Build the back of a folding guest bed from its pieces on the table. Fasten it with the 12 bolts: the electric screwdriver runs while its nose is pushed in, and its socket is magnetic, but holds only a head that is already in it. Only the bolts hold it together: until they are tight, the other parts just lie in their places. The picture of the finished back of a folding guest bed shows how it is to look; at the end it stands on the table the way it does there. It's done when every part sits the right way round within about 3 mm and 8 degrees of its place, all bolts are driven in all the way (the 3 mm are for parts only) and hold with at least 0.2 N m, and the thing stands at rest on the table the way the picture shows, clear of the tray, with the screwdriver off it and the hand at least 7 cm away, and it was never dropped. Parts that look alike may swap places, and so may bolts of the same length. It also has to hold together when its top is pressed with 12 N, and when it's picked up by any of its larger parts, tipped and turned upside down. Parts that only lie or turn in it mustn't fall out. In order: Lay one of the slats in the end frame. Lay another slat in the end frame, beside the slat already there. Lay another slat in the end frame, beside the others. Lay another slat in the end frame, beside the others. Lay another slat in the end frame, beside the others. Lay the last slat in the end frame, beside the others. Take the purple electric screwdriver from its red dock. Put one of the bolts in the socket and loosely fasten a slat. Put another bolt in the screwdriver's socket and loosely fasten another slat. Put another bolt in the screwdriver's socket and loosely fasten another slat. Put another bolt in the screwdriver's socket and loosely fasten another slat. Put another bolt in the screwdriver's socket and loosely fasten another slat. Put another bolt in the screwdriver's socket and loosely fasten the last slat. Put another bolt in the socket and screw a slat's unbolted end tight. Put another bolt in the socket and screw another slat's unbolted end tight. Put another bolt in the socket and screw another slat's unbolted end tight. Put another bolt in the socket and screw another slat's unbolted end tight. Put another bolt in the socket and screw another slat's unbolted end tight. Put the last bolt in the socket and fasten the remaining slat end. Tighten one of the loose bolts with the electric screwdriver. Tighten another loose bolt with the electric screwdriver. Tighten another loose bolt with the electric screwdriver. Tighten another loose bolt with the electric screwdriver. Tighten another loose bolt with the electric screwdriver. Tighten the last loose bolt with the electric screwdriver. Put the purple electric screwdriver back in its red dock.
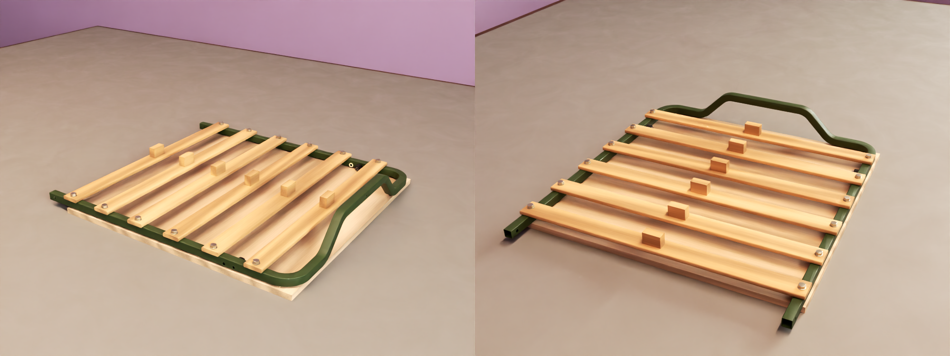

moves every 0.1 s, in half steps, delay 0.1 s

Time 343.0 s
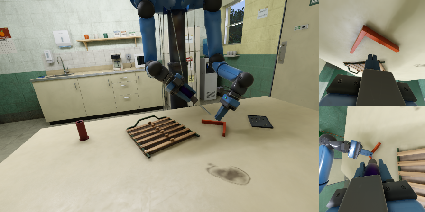C519 R537555430575564481437560451040e485522521 L568589430447585500498499400002e593520507

R500498500
hold
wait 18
L498498501
L495492504
L491488505
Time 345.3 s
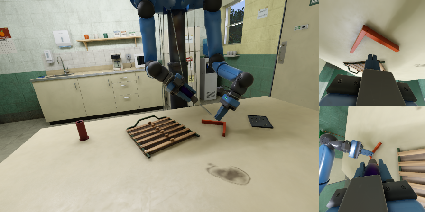C519 R537555430575563482437560451040e485522520 L568588430447585500498499400002e593520507

L490488503
L490488503
L491490502
L494492499
L497494500
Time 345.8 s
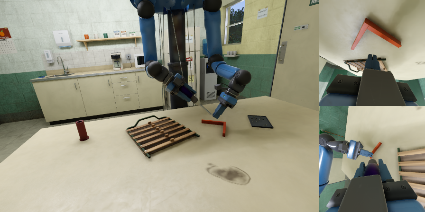C519 R537555430575563482437560451040e485522520 L566585431447585500498499400002e593520509

L497494500
L496496501
hold
L498498501
L498496501
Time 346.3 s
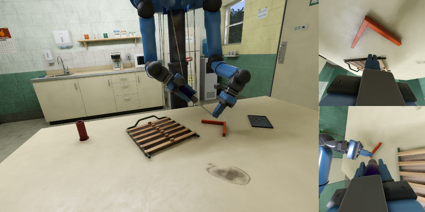C519 R537555430575563482437560451040e485522520 L565584431447585500498499400002e592520509

L497498503
L497498505
L500496503
L499496498
L499498496
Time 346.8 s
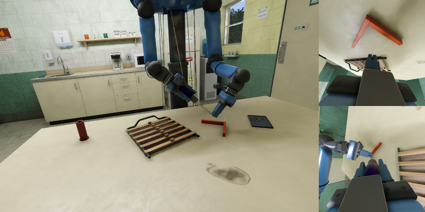C519 R537555430575563482437561451040e485522520 L564584431447585500498499400002e592521510

L497500497
L497500500500500500500
L497498503
R501498502500500497500
L500496500
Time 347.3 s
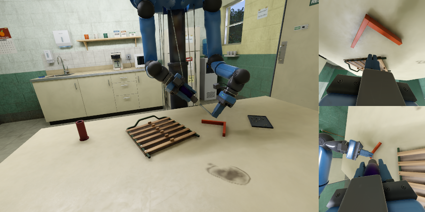C519 R537555430575564482437560451040e485522520 L564584431448585500498499400002e592520509

hold
R501500502502502499500
R501500502512512498500
R502498499523522499500 L498498501
R502498499526526500500
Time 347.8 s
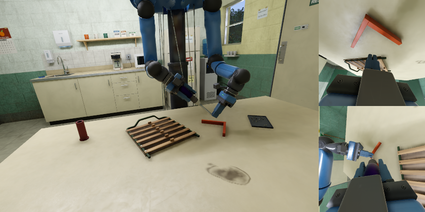C519 R537555430574564480434564460040e485522521 L564584431448585500498499400002e592520509

R500500500527526498500
R500500500527528498500
R500500500527528498500 L498498501
R498502501527528498500
R498502501527528498500
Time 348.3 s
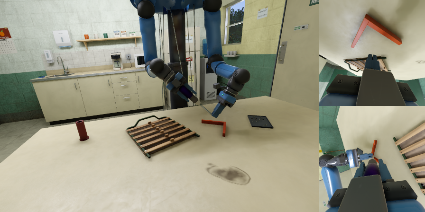C519 R536555429569569479428570495040e485522521 L564584431448585500498499400002e592520509

R500500500527528498500
R498498501527526498500
R498498501527526498500
R498500501527528498500
R498500501527528498500 L500498500
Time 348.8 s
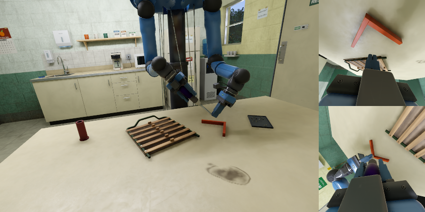C519 R536556429564575481432566532040e486522520 L564584431447585500498499400001e592520509

R498498501523522499500
R501498502503504500500
R503498500483484501500
R500498500480480501500
R500498500484484500500
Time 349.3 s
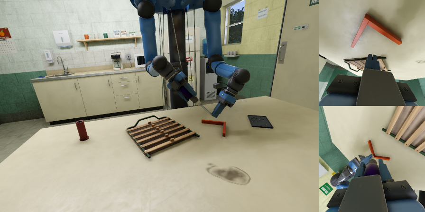C519 R536556429563575481434565538040e486522520 L564584431447585500498499400002e592520509

hold
R501498502497498500500 L500500503
hold
hold
hold
L498498501
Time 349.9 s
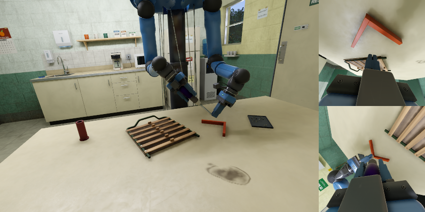C519 R536556429564574480432566531040e486522520 L564584431447585500498499400002e592520509

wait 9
L498500501500500500515
L498500501500500500509
hold
hold
hold
hold
L506504501500502500500
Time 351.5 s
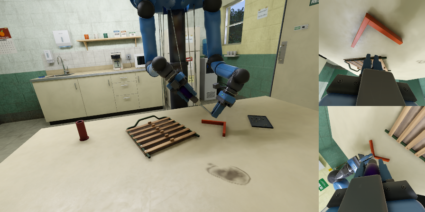C519 R536556429564574480432567531040e486522520 L564584431447585500498499400011e592520509

L518512500499504498500
R492494499498498501500 L530514499496510498500
R476488496498496504500 L537508501493522495500
R453486490499494511500 L538500502491530492500
R428494479498490520500 L538496502489532493500
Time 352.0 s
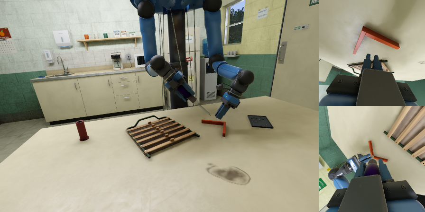C519 R532555429562576481430565529040e486522520 L571586431450587503486496401011e593520507

R412500469495484525500 L539494504489532493500
R405502464494482531500 L541494505490532490500
R403500464494482534500 L539494504490534490500
R401498465493482532500 L541494503490534490500
R400498466494482531500 L541494503491532492500
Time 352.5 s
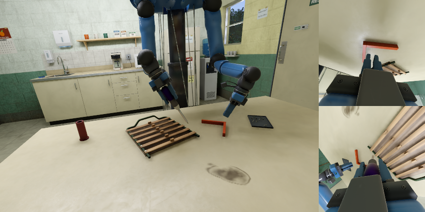C519 R508555419543589485412545513040e484519509 L582585432459591509455489411011e595519505

R401498465495482532500 L540496501491532492500
R401498462494482534500 L540498501490534490500
R401498462493482532500 L539502504488534492500
R405498464493482532500 L539504504489534493500
R412498469494484531500 L539504504491532492500
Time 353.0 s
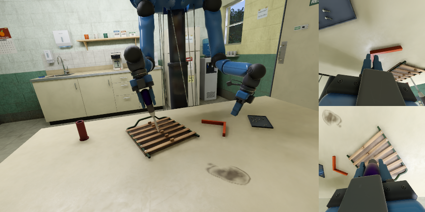C519 R481555409518597484402518495040e479515497 L593585433470595511429485431011e596519504

R426496473495486525500 L541504503490532490500
R445494478497490518500 L541508503490534490500
R467494485497494513500 L540510501490534490500
R486494493 L540510501489532493500
L541512503489532493500
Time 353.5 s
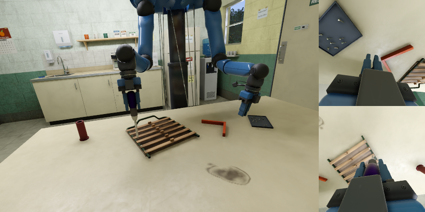C519 R466555402503598481401500485040e477512492 L604587434481598509410487459011e597519505

L543516501490532490500
L540516501490534490500
L540516501488534492500
L538518499488532492500
L538518499490532490500
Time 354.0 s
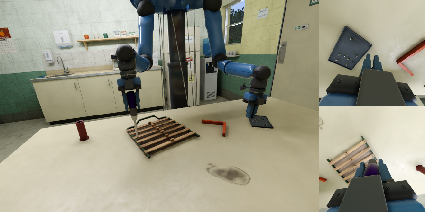C519 R466555402502598481401500485040e477512491 L615591434491600504401492491011e598520507

L538516499491532492500
L536512499491530492500
L530510499492524494500
L523506499493518495500
L516504500495512497500
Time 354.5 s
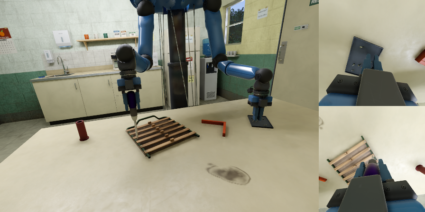C519 R466555402502598481401500485040e477512491 L625595433498600497402499518011e599520509

hold
hold
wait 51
R500502503 L501504502500498500500
R499508506 L502510506500494500500
R499510506 L503516510500492500500
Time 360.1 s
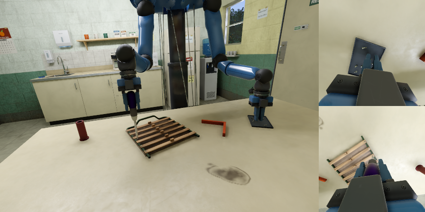C519 R466555402502598481401500485040e477512492 L626596434499600496402500521011e600520509

R500508503 L502518509500494500500
R498506501 L501518504500496500500
R498504501 L500516503
R500502500 L500510500
R500500500 L500504500
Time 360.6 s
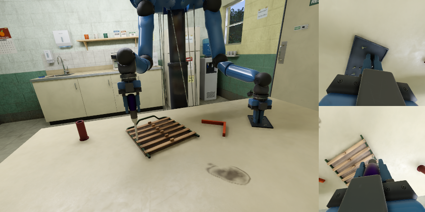C519 R466558403502598481401500485040e477513493 L626601435500600496401500516011e600520510

L500502500500500500489
R500500500
hold
R501500502
R501500502
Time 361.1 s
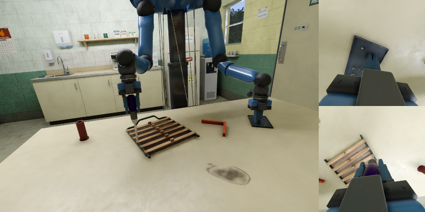C519 R466559403503598481401500485040e477513493 L626601435500600496401500516002e600520509

R500500500
hold
hold
hold
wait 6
R500500500
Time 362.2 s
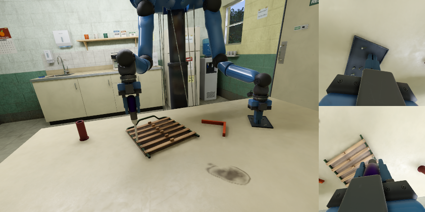C519 R466560403503598481401500485040e477513493 L626601435500600496401500516002e600520509

R498502501
R500502500
hold
R501498502
hold
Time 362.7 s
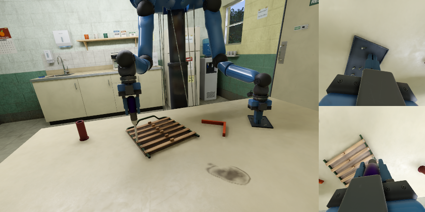C519 R466561403503598481401500485040e477513493 L626601435500600496401500516002e600520509

hold
hold
hold
hold
hold
R500500500
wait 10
R502500499
hold
R502500496
R502500496
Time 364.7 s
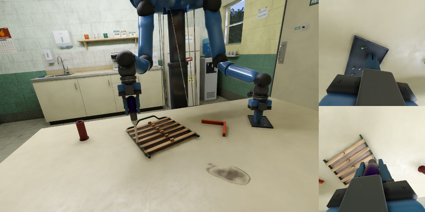C519 R466561403502598481401499485040e477513493 L626601435500600496401500516002e600520509

R502500496
R502500496
hold
hold
R501500502
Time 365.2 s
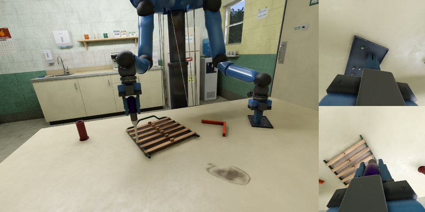C519 R466561402502598482401500485040e477512492 L626601435500600496401500516002e600520509

hold
hold
R500500500
hold
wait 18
L500496500
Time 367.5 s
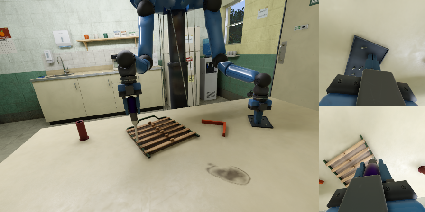C519 R466561402502598481401500485040e477512492 L626601435500600496401500516002e600520509

R501504502 L497478500500498500500
R501506502 L489462499503492503500
R501508502 L474468500507480505500
R500510500 L463480499511470507500
R500510500 L457484499510466510500
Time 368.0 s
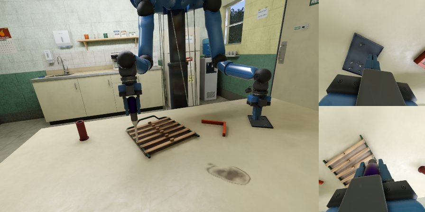C519 R466561403502598481401499485040e477513493 L622595435497600499400497505002e599520510

R500510500 L459482497510466510500
L459480497510466510500
L456478497512466511500
R501508502 L455482498513464510500
L456486500512464508500
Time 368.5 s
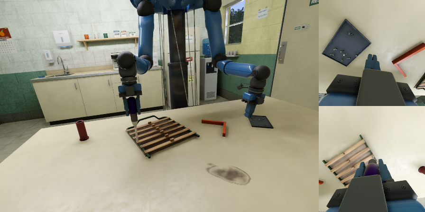C519 R466562403502598481401499485040e477513493 L611590434487599506405489471002e598520507

L457488499510466510500
L458488496510466510500
L458488496510466510500
L459490497510466510500
L456494497512466511500
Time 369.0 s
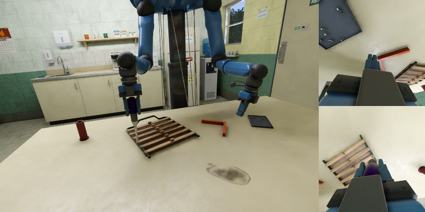C519 R466562403502598481401499485040e477513493 L599587434476597510421486441002e597519505

L456498497513466510500
L458500496512464508500
L458500496510464510500
L459502497510466510500
L458504496510466510500
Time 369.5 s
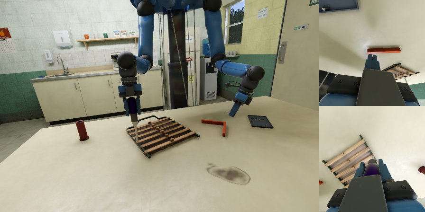C519 R466562403502598481401499485040e477513493 L587586433463593510446488416002e596519504

R500502500 L456506494510466510500
R500500500 L456506494510466510500
R500498500 L458506496510464510500
R500498500 L459506497509466508500
L460504499509468508500
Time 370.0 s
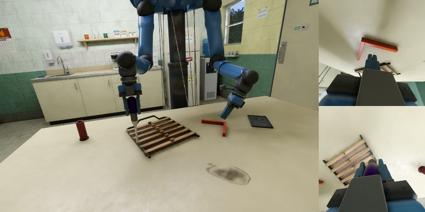C519 R466561403502598481401499485040e477513493 L575588431453588505478494403002e595519505

L466502500509472508500
L476500499507480505500
L486500499503488503500
L493500498501494502500
hold
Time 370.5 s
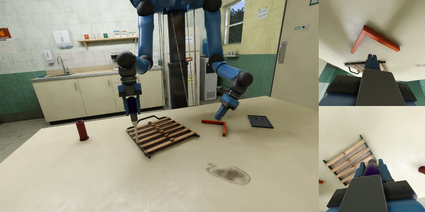C519 R466561403502598481401499485040e477513493 L568588431448585500498499400002e593520508

hold
hold
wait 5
R503500500500500503500
R508500501498500507500
R515500503497500513500
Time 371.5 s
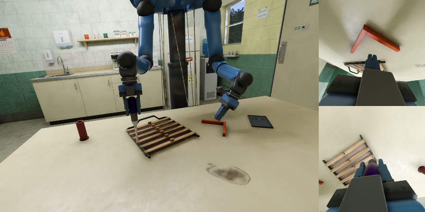C519 R466561403501598481401498485040e477513493 L568588431448585500498499400002e593520508

R521500503498500517500
R525502502498500520500
R527502504498500525500
R531504506497500528500
R532506505497500528500
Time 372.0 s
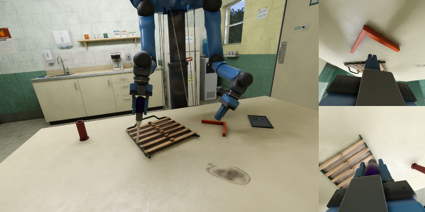C519 R473562403482596478404478485040e483514496 L568588431448585500498499400002e593520508

R534508503499500527500
R531508503498500525500
R524506501500500518500
hold
R504496499
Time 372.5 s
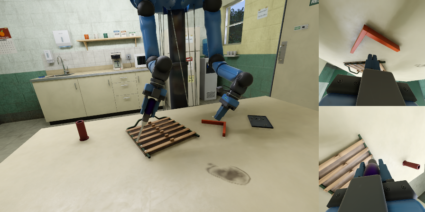C519 R481564404460589477411457486040e490515498 L568588431448585501498499400002e593520508

R503494500
R506490501
R506486501
R507482499
R509478498
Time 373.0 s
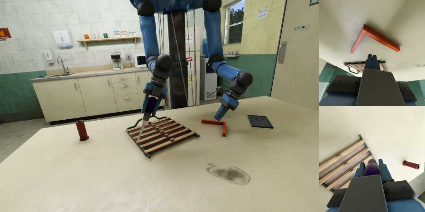C519 R481562404461589477411457486040e490515497 L568588431448585501498499400002e593520508

R507480496
hold
hold
hold
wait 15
R503496503499498498500
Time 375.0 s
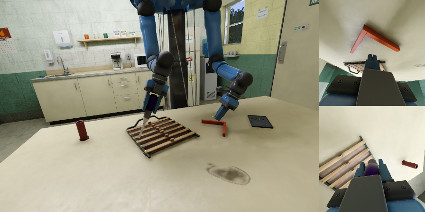C519 R483560403461589477411457486040e491514496 L568588431448585501498499400002e593520508

R514494507499496493500
R524492514499496486500
R539488519498492476500
R553482524497490468500
R557480525498488466500
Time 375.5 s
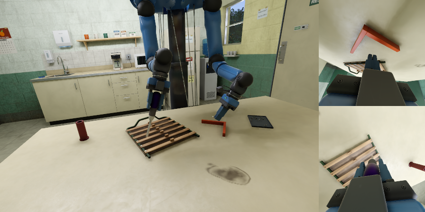C519 R490558407476594474406471481040e490516499 L568588431448585501498499400002e593520508

R557480525499488464500
R557482525499488464500
R559482524499488464500
R560486526499488464500
R560490526498488463500
